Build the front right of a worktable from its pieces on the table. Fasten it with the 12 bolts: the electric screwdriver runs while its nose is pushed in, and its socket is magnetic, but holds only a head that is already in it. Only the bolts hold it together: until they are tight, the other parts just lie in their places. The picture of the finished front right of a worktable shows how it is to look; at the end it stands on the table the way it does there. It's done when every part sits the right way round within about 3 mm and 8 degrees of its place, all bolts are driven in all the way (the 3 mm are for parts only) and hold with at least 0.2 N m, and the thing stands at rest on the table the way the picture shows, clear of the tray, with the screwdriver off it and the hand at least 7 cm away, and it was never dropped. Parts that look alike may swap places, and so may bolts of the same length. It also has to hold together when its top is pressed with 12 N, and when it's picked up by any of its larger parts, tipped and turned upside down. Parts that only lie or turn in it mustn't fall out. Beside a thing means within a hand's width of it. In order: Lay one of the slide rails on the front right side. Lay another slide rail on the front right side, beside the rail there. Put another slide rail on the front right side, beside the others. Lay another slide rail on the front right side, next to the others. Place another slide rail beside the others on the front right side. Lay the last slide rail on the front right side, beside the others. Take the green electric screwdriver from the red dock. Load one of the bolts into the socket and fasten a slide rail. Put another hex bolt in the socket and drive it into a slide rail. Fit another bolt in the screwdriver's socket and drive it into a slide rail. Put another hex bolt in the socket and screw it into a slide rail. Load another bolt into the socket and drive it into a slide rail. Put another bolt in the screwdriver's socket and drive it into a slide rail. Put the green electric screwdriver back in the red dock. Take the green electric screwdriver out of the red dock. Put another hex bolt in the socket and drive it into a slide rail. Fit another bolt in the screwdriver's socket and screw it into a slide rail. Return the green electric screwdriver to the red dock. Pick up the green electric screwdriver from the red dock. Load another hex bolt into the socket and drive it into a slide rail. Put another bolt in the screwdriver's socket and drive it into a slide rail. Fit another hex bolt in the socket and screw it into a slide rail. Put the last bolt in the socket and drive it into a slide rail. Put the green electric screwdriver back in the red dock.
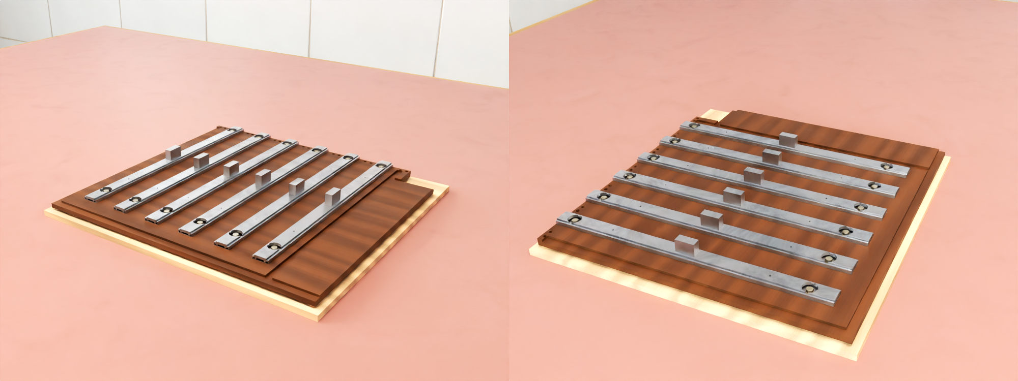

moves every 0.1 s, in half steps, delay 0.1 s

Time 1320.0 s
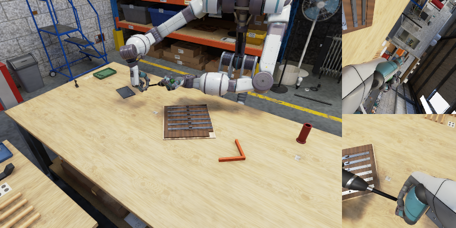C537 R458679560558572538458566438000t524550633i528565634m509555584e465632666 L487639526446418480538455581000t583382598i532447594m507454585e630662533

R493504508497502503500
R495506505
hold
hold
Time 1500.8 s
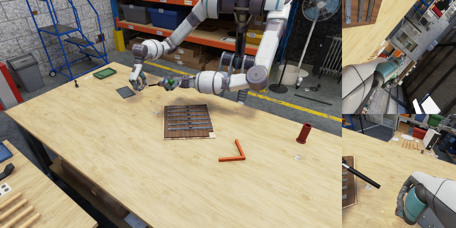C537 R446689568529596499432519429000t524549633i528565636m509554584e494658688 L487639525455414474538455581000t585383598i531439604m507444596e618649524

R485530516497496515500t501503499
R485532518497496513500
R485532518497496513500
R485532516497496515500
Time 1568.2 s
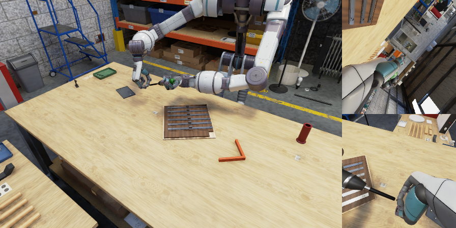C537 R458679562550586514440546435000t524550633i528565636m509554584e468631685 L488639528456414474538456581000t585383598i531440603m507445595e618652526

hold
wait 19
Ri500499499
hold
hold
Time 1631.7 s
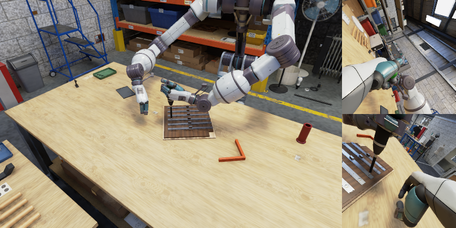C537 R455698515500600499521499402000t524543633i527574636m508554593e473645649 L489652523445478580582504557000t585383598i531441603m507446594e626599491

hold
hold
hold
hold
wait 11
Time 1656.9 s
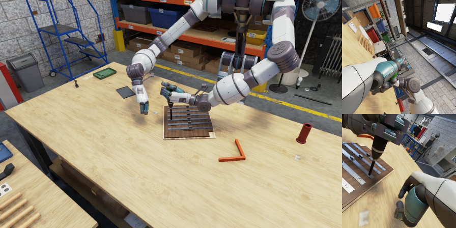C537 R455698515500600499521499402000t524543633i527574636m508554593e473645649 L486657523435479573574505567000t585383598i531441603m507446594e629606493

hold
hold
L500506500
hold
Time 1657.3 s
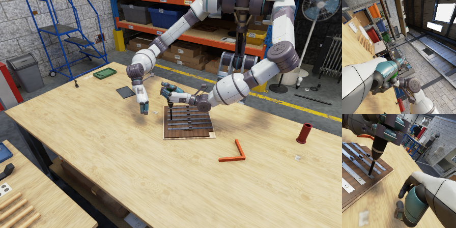C537 R455698515500600499521499402000t524543633i527574636m508554593e473645649 L486657523435479573574505567000t585383598i531441603m507446594e629606493

L502506500
L502506498
hold
hold
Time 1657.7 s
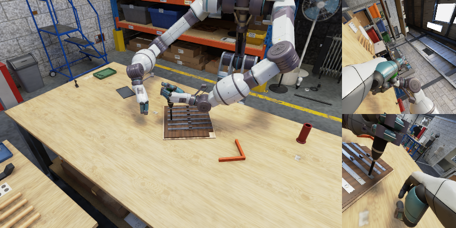C537 R455698515500600499521499402000t524543633i527574636m508554593e473645649 L486657523435479573574505567000t585383598i531441603m507446594e629606493

hold
L502508500
Le494504501
hold
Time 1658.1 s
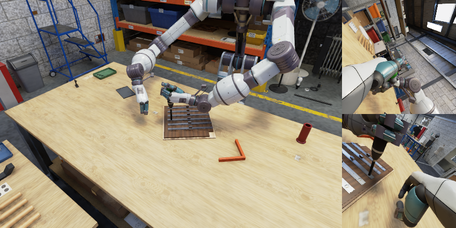C537 R455698515500600499521499402000t524543633i527574636m508554593e473645649 L487657523435479573574505567000t585383598i531441603m507446594e629606493

hold
hold
hold
hold
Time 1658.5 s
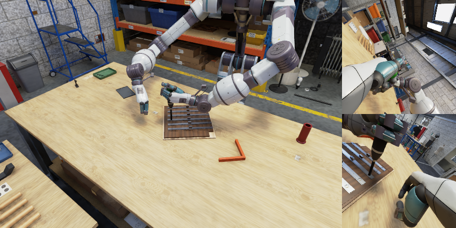C537 R455698515500600499521499402000t524543633i527574636m508554593e473645649 L487658523435479573574505567000t585383598i531441603m507446594e628606493

hold
hold
hold
Li500501496
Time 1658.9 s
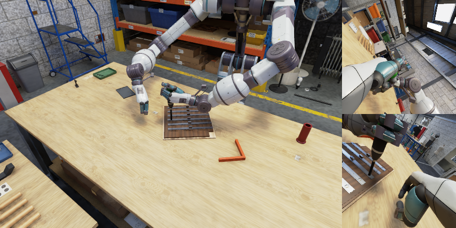C537 R455698515500600499521499402000t524543633i527574636m508554593e473645649 L487658523435479573574505567000t586384598i531440603m507446595e628606493

hold
hold
hold
L502500498
L502496498
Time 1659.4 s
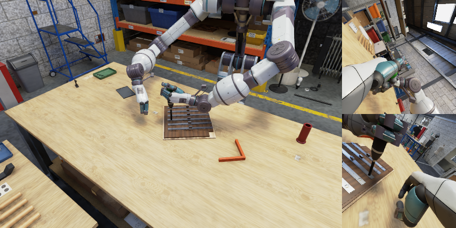C537 R455698515500600499521499402000t524543633i527574636m508554593e473645649 L487658523435479573574505567000t586383598i531441603m507446594e628606493

L502496498
hold
hold
hold
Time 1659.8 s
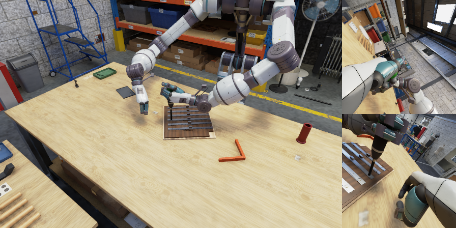C537 R455698514500600499521499402000t524543633i527574636m508554593e473645649 L487657523435478573574504567000t586383598i531441603m507446594e629606492

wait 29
L500504500
L500506502
L500508502
L500508502
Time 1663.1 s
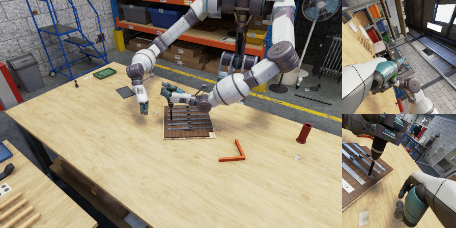C537 R455698515500600499521499402000t524543633i527574636m508554593e473645649 L487657523435478573574505567000t586383598i531441603m507446594e629606493

hold
L500504500
hold
L500502498
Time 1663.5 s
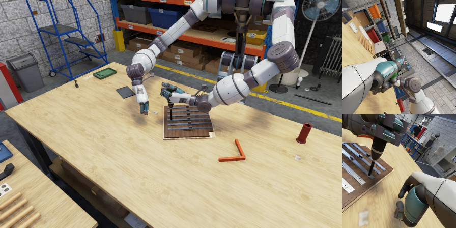C537 R455698515500600499521499402000t524543633i527574636m508554593e473645649 L487658523435479573574505567000t586384598i531441603m507446594e629606493

L501498496
L501496496
L501496496
L502496498
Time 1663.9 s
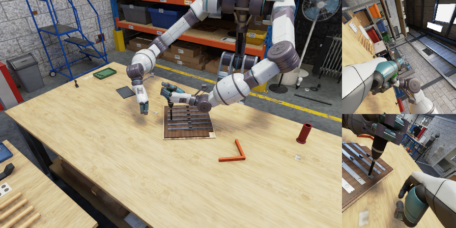C537 R455698515500600499521499402000t524543633i527574636m508554593e473645649 L487657523435478573574504567000t586384598i531441603m507446594e629606492

L502494498
L500492498
L500488500
L500488500
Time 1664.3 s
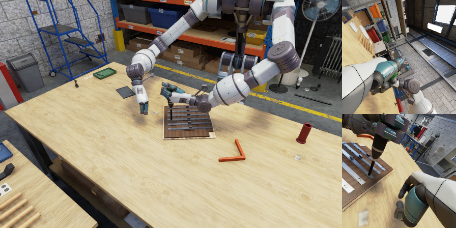C537 R455698514500600499521499402000t524543633i527574636m508554593e473645649 L487656522435477573574504567000t586383598i531441603m507446594e629606492

hold
hold
hold
hold
hold
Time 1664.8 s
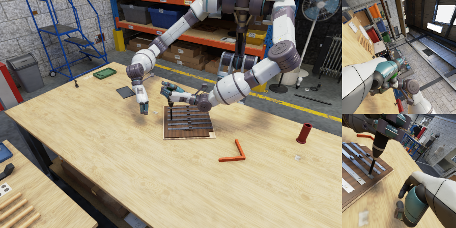C537 R455698514500600499521499402000t524543633i527574636m508554593e473645649 L487655522435477573574504567000t586383598i531441603m507446594e629605492

hold
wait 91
R494500511502506500500 L500490502
R486500528503514497500 L500480500
R474500551505524497500 L500470500502496502500e507490494
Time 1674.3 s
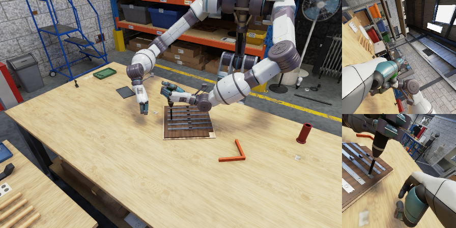C537 R455698515500600500519500402000t524543633i527574636m508554593e473645650 L487655522435477573574504567000t586383598i531441603m507446594e630605492

R465502571509534496500 L503468503509494504500
R460502587511540495500 L502472510517490511500
R457502592511544493500 L502480510524486515500
R457504593511546495500 L502488510528482516500m501500496
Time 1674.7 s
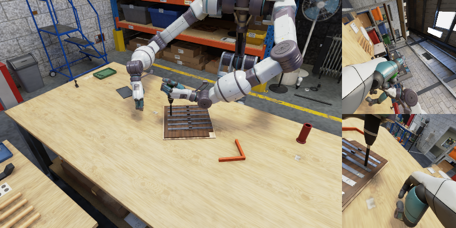C537 R448698530504600506496506400000t524543633i527574636m508554593e471642662 L487648522433470568571502571000t586383598i531441603m507446594e632606492

R458504595510546498500 L502490510529482518500e504564526
R458502595508544498500 L503490512531482518500
R458502597508544500500 L501492512531480520500m500500496
R457500600506544501500 L501494512531480520500e488570538
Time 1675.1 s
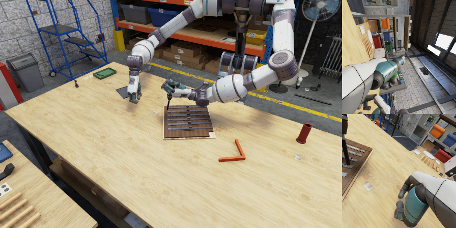C537 R439699550510599510463513408000t524543633i527574636m508554593e470636680 L488645523431448551562495579000t586383598i531441603m507447594e634619497

R455498600505544503500 L499494513533480519500
R455498600503544505500e510468574 L499492513533480519500i500501496m500500496
R456500598503542505500 L499492515533482519500
R456502596500542508500 L497492515533482519500
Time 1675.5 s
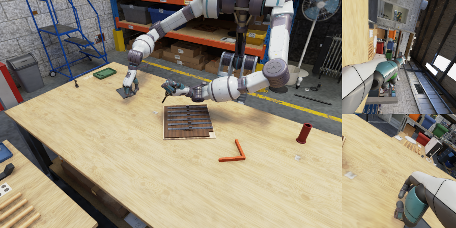C537 R429699572511599509435514425000t524543633i527574636m508554593e471629697 L488643524434430526551483584000t586383598i531441602m507447593e631634505

R453500594496542511500 L495490513531480522500m500500496e467554554
R457504593492542510500 L495490515531480522500
R459506593486540511500 L497490515533480519500
R468524579486532509500 L499490513531482518500
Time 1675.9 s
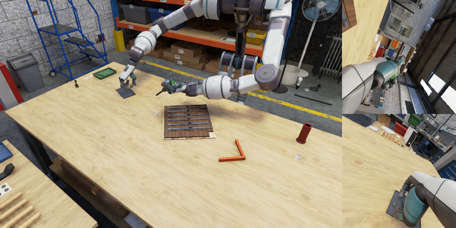C537 R420698591507600502414507449000t524543633i527574636m508554593e478626711 L488641526443418500543471586000t586383598i531442602m507448593e626645516

R479542554489522506500 L499488513526484517500e469532546
R489550525495512505500 L497490507521488514500
R497546505 L497494503516492509500
R502530498 L498496500510496506500
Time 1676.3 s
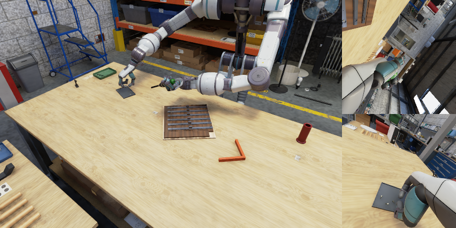C537 R414706603502600493407499465000t524543633i527574636m508554593e489633719 L488639527454414478537459584000t586383598i531442602m507448593e620652525

L500496502505498503500m500500496
hold
L500496502502500502500
hold
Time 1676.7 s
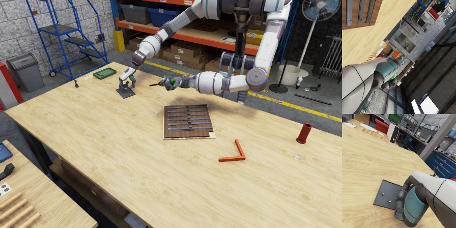C537 R414709603502600493406499465000t524543633i527574636m508554593e491636718 L488639527457414474536457583000t586383598i531442602m507448593e619654527

hold
hold
R500500500
hold
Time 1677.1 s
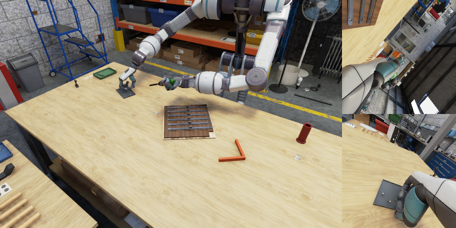C537 R414709603501600493406499465000t524543633i527574636m508554593e491636718 L488639527457414473536456582000t586383598i531442602m507448593e619654527

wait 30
R500500492500508500500
R500500480500520500500
R501502477500530500500
R501504487500532500500
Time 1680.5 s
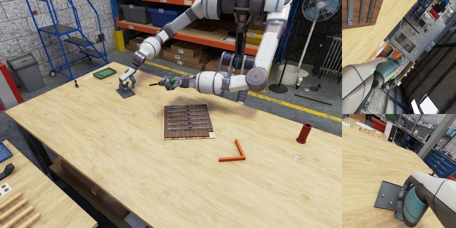C537 R414709601501600493404499471000t524543633i527574636m508554593e491639715 L488639527457414473536457582000t586383598i531442602m507448593e619654527

R502506498500532500500
R502504502502530500500i500499500
R504504499502522502500t500501500i500498499
R502506500t500503499i500496498m500500498
